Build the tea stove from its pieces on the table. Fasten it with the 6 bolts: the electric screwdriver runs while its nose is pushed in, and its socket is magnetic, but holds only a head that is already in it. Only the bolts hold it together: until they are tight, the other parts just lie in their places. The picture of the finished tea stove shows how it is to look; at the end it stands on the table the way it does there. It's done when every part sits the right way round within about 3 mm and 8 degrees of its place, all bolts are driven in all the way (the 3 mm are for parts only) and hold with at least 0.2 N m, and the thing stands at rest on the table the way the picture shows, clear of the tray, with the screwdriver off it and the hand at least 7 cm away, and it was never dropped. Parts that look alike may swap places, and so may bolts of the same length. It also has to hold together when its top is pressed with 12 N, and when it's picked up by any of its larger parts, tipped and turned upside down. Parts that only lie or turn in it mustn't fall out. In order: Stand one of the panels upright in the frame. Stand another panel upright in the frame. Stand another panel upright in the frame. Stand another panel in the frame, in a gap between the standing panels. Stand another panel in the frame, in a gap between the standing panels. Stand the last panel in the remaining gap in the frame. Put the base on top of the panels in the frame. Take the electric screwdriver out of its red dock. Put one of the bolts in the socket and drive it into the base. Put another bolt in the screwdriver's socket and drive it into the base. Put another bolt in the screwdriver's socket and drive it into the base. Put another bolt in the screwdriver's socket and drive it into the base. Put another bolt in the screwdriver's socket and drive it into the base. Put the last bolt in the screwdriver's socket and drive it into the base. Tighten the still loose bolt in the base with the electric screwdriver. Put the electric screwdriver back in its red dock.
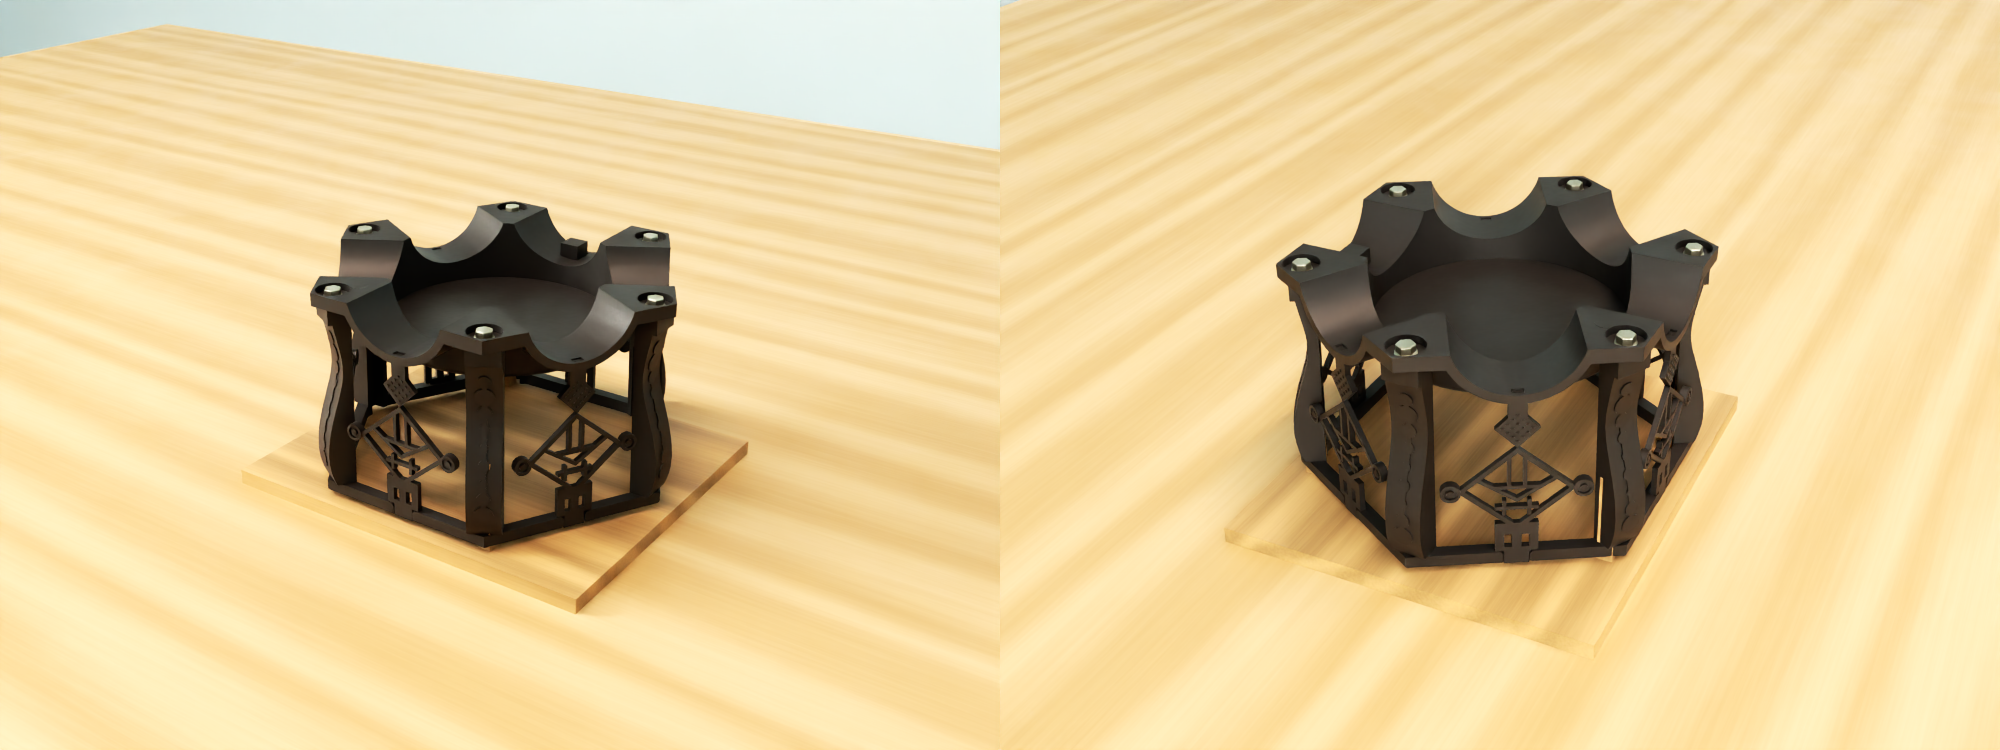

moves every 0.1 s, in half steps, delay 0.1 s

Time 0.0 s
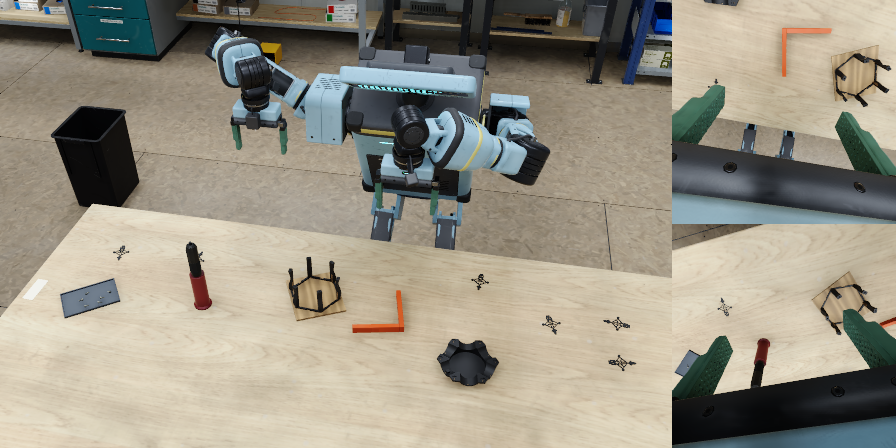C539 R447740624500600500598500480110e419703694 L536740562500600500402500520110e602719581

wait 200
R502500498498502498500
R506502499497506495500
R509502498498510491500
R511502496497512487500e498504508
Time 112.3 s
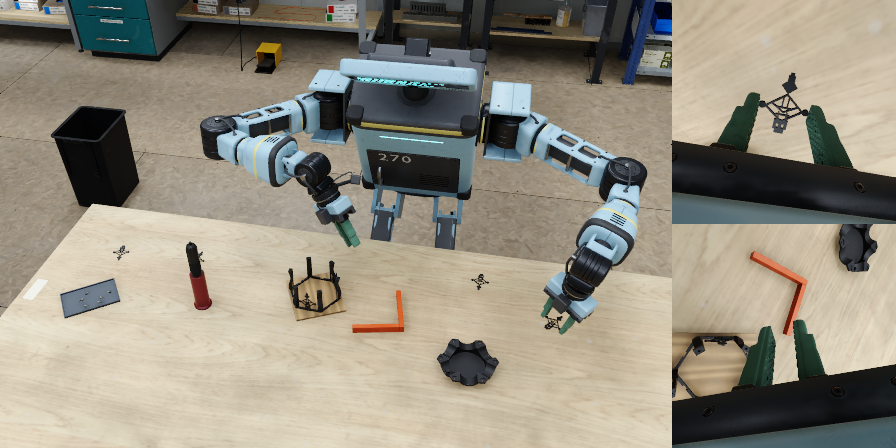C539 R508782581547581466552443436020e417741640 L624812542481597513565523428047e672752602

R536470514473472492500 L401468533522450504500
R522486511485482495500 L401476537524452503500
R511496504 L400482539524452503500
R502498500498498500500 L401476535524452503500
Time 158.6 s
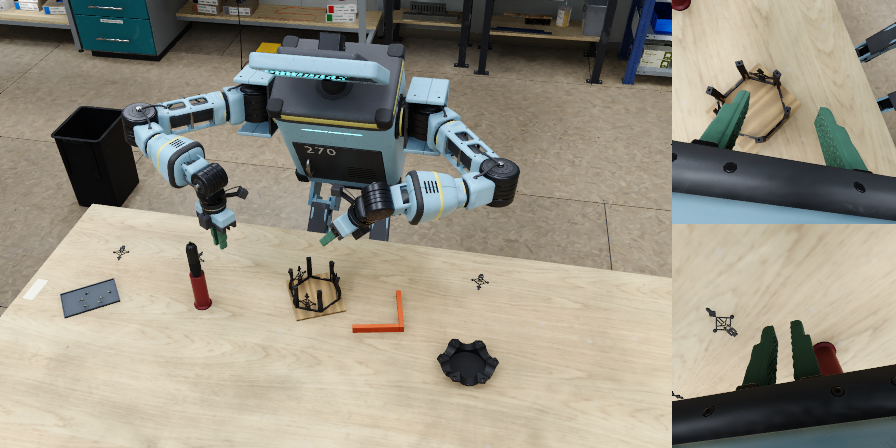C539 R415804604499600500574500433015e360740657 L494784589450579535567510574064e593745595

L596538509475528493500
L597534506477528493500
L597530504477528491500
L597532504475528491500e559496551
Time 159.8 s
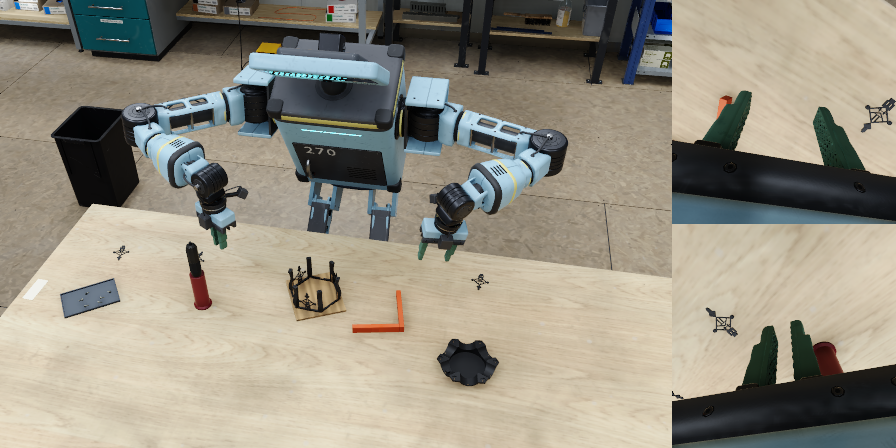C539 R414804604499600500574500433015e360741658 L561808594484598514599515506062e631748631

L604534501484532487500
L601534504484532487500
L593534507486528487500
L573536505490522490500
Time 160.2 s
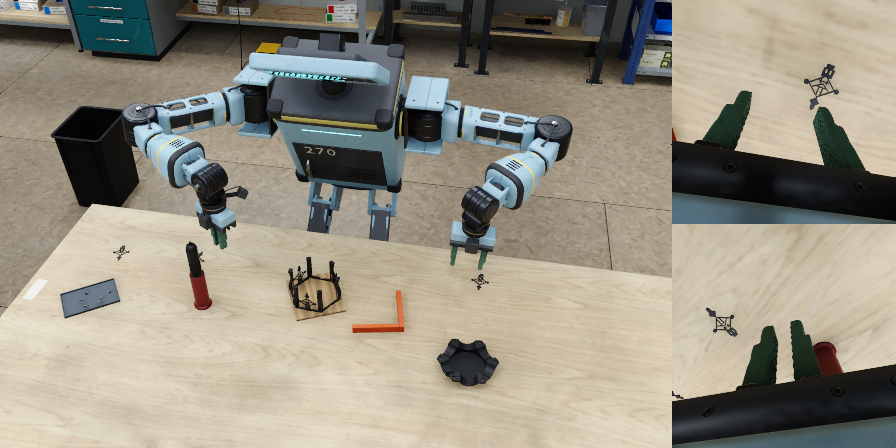C539 R414804604499600500574500433015e360741658 L583815595495600505598506481062e637747646

L549536502493516494500
L524530501496508497500
L506522501498502498500
hold
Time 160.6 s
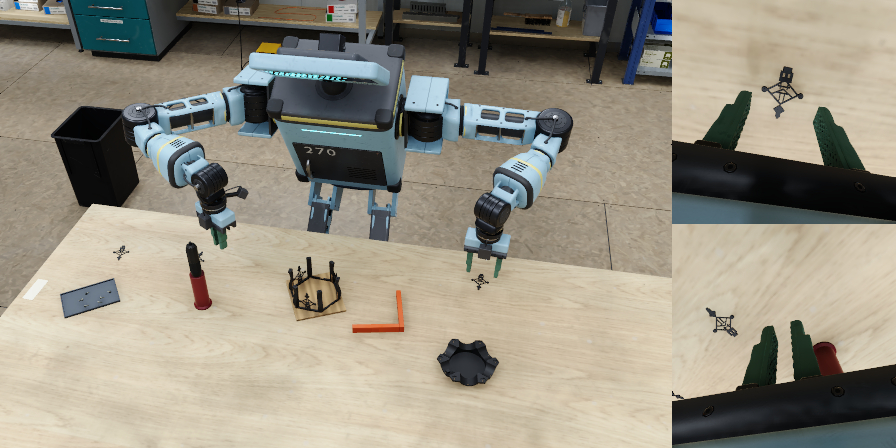C539 R414804604499600500574500433015e360741658 L592822595499600501596501471062e639746653

hold
L500500500
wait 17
L500502500
L500506500
L500514502500498500500
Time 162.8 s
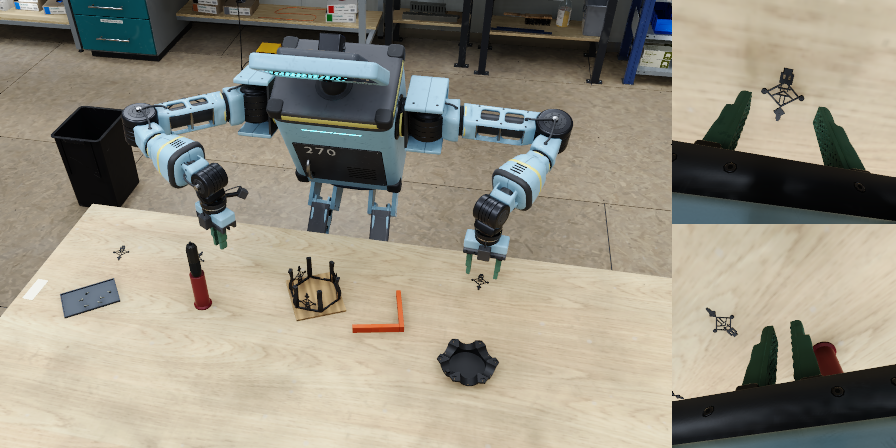C539 R414804604499600500574500433015e360741657 L592823595500600501596501471062e639746653

L498522502
L498526502500498500500
L500524500
L500520500500498500500
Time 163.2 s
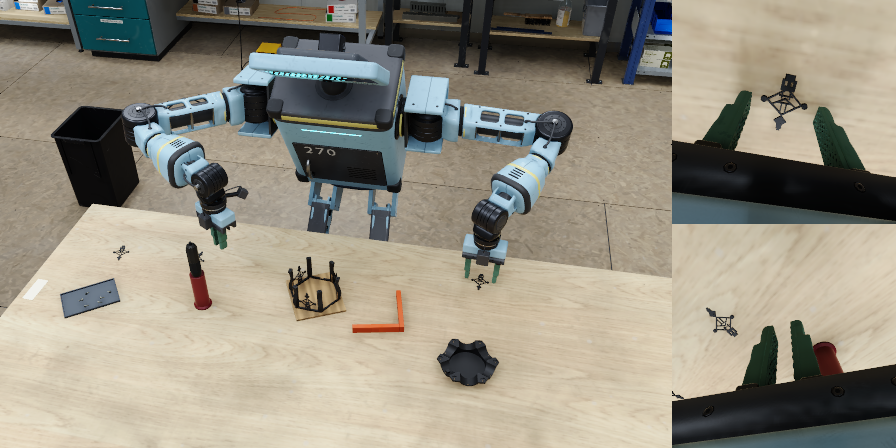C539 R414804604499600500574500433015e360741657 L592828596500600501596501473062e638747651

L500512500
L500506500
hold
L500502502500500500482
hold
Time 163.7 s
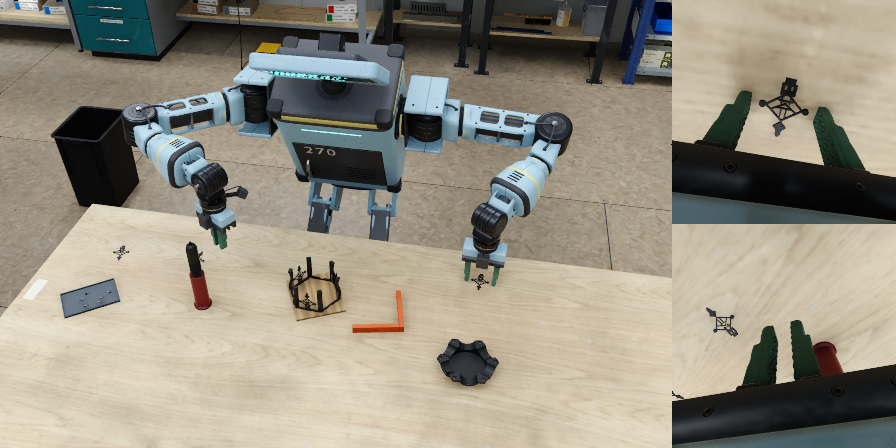C539 R414804604499600500574500433015e360741657 L592830596500600501596500473062e638747651

hold
hold
hold
hold
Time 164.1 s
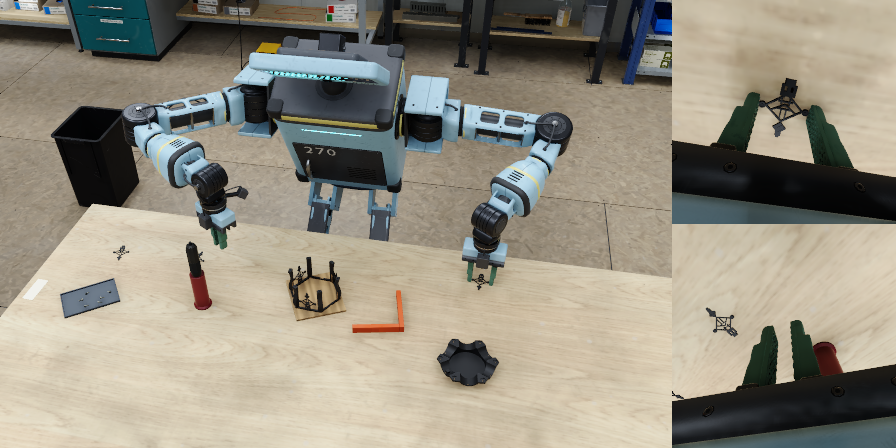C539 R414804604499600500574500433015e360741657 L592830596500600501596500474048e638747651

L500502500500500502495
hold
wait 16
R507498497500498498505 L500500500
R517496495499494494500 L500492500
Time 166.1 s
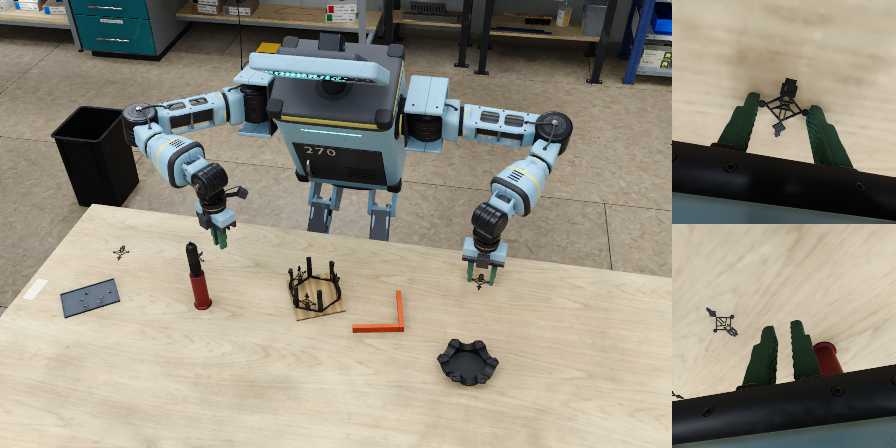C539 R414804604499600500574500433015e360741657 L592830596500600500596500474047e638747651

R535492489499488485500 L494480499500502500500
R561482480499478473500 L482466498500506502500
R582472476499470465500 L462458496497514505500
R595466475498466459500e519504469 L440458494496522509500
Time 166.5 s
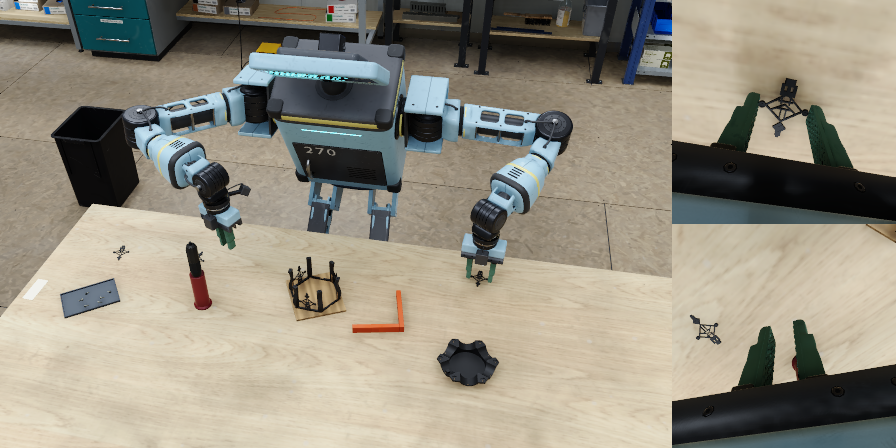C539 R422802602511599500580491440020e361741655 L590826596499600500596501472047e638747651

R599464475497466456500 L420460490495526513500
R597464473495466456500 L409460487493530515500
R595464473491466455500 L405462487493532515500
R597458473487468454500e528526465 L405462487493532515500e481498443
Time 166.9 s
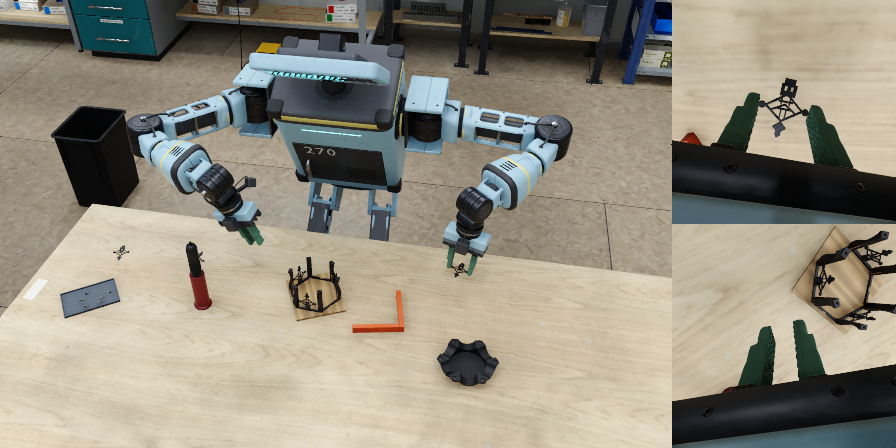C539 R444794596541591504585463463020e366744647 L574817594490599497588508453047e637748646

R599456473485470454500 L402462488493532515500
R599460477483472454500 L400462490493532515500
R592466478483474456500 L398466491493532515500
R584466478482476460500e539540469 L400464488491530514500
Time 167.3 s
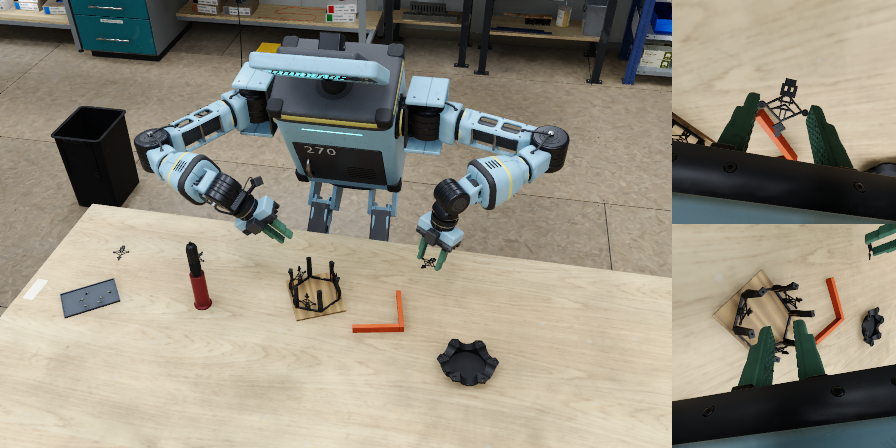C539 R463786590565576507576436485020e373751639 L555810592480598496575513435047e631748632

R569472481484480466500 L402464488489530514500
R547480489491488476500 L400462490487530514500
R526490495495494487500 L402462492485530513500
R511496498 L404460492483530515500e452490445
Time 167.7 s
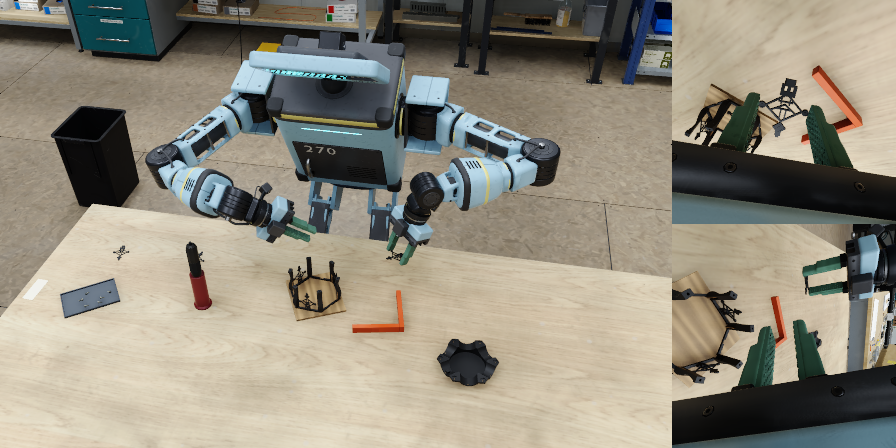C539 R480779586583555512555416506020e381759633 L531801590467594495554514417047e622747617

R504500501500500498500 L404462492485530515500
L400462490485528513500
R498500500 L400464490485528513500
L408466491485526513500e439492457
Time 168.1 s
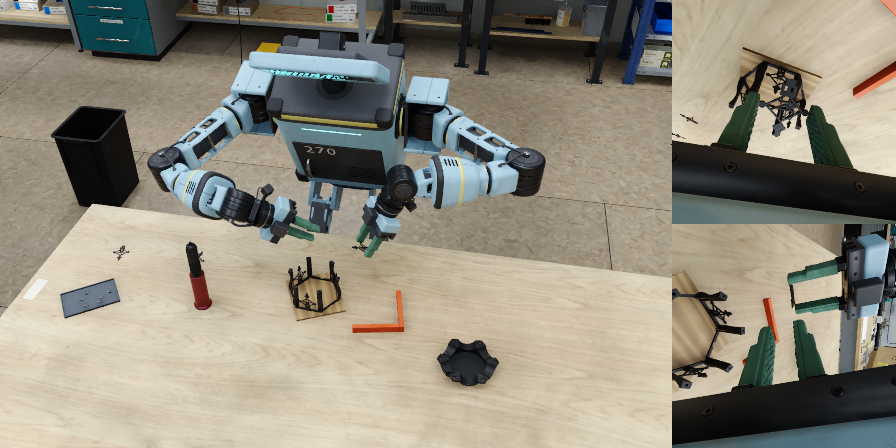C539 R482779586584553512552415507020e381760632 L509792588456590493532508406047e609746605

L428472493487522512500
L452478496492514509500
L476488499497508504500
L490494500
